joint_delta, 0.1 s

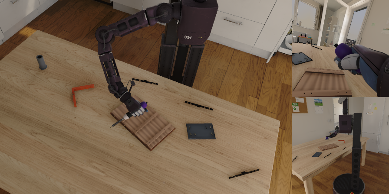R joints 30 72 -74 92 23 30 65, 433 -238 123, 20 65 -73, 82 29 49, 0, tips 31 55 85, 16 28 62, 5 27 61, -7 24 57, -19 27 49. Torso joints 726. Base. Camera 1175 -294 1208, -62 4 -79, 0 100 6

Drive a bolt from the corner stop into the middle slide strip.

R379466645559733476377500t498506497i503509481m500511485r498512490l501510494 B500500500
